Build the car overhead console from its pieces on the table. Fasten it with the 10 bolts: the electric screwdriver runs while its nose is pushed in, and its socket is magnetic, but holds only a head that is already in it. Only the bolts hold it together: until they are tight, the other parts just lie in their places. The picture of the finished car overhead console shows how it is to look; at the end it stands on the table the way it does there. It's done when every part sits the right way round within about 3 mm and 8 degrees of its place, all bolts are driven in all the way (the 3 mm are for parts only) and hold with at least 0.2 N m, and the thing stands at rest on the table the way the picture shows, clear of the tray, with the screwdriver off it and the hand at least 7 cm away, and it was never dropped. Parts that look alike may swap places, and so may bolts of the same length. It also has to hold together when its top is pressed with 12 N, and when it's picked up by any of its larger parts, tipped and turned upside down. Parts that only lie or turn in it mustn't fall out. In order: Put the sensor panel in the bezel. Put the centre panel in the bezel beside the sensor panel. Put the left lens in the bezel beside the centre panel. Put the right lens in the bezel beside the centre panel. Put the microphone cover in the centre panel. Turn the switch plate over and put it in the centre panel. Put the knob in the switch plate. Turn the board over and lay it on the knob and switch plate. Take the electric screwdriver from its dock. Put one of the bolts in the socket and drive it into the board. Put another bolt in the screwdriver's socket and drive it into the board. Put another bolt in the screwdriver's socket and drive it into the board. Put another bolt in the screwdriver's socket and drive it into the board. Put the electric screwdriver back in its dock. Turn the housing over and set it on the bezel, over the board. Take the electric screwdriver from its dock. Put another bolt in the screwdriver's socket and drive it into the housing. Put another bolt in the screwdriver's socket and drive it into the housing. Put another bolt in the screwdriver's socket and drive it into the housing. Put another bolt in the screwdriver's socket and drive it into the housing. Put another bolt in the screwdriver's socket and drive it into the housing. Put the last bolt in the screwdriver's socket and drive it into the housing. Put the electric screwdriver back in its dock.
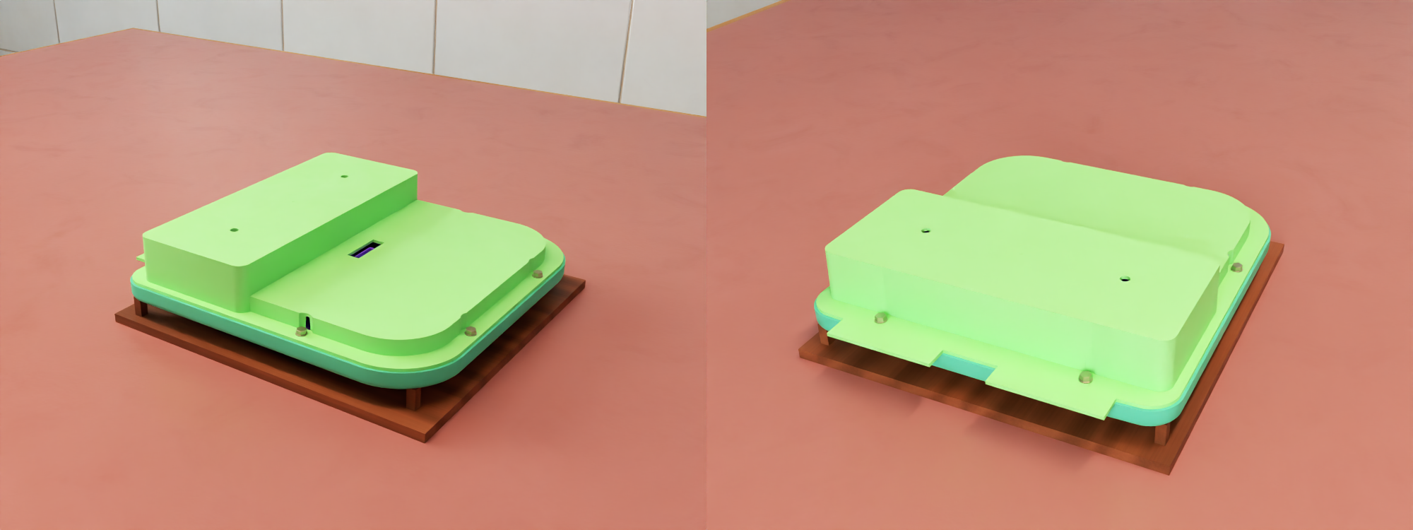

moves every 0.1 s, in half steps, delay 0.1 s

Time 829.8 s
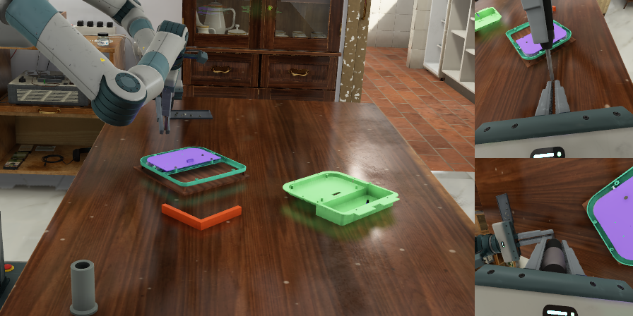C520 R454632725491587549490548413035e437596614 L451654738515567428402500480007e402580857

L495512505
L495512505
hold
hold
hold
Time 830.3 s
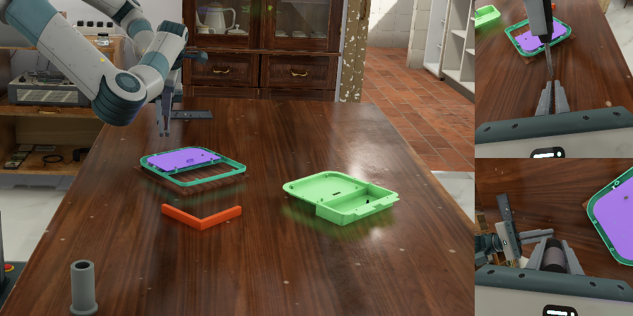C520 R454632725491587549490548413035e437596614 L451657739515567427402500480007e402580857

hold
hold
hold
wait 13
R499492496 L497494503
R501480487 L497484519502500501500e501478510
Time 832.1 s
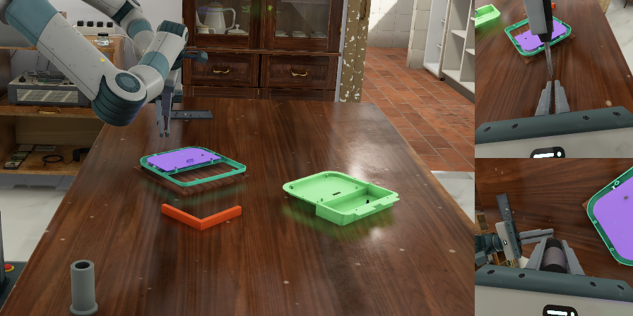C520 R454632725491587549490548413035e437596614 L451657739515567428402500480007e401580857

R502468470496500499500 L497470540507498502526
R504464439487500499500 L497448563517494508500
R504468410478500496500 L497430580528490513540
R504478387469498494500 L501418591536486517540
R507484376465498493500 L501416599540486518540
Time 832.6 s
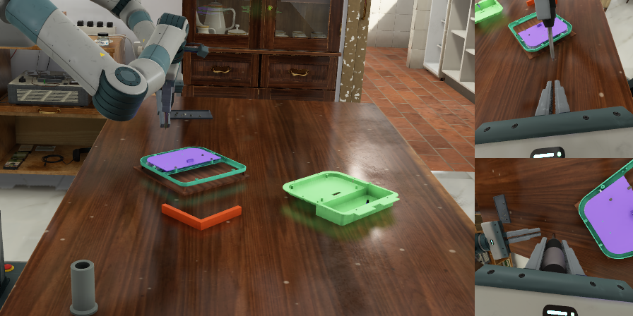C520 R455628717492589544491543410035e438591609 L450650748514573433403498477007e399572862

R507488369461500494500 L502416603543484519540e506418523
R509488369459500493500 L500418604543484519521
R508484367459500493500 L501416601545484519500
R508486371460500492500 L501414599544484517500
R505492382465500493500e498444457 L496410599544484515500
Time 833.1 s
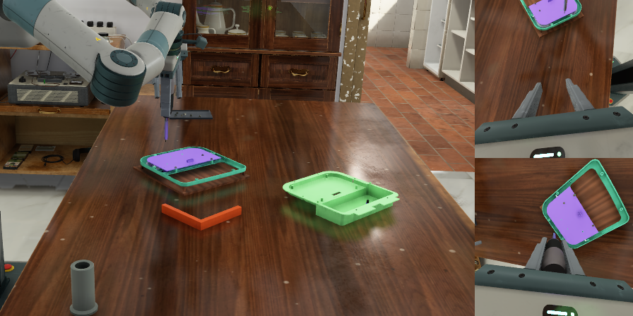C520 R457625691497598519493519402035e439580599 L451634769509590458407494465060e399556868

R500506404472500495500e499444461 L494408599544482515500
R499520438481500497500 L494408599543482513500
R500526469 L497412594541484513500
R499520490 L497426580534488511500
R499512498 L496444561527490509500e517464493
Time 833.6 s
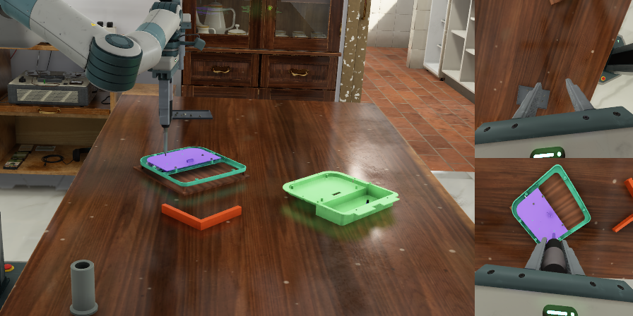C520 R458627674501600500493500400035e438572592 L450615790503599487412497452060e400545869

R498504499 L495466535
R496502499
R496502499
hold
hold
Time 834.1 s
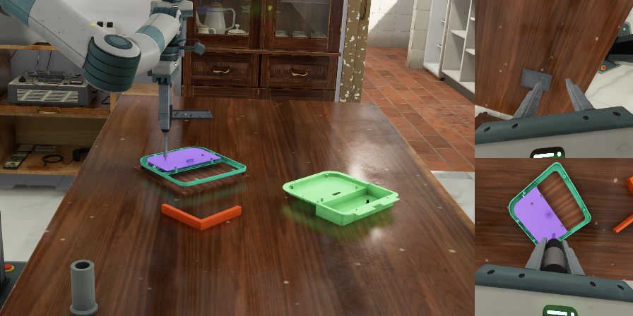C520 R458630674501600500493500400035e437572592 L450608798500600499415499448060e402540868

hold
hold
hold
hold
hold
hold
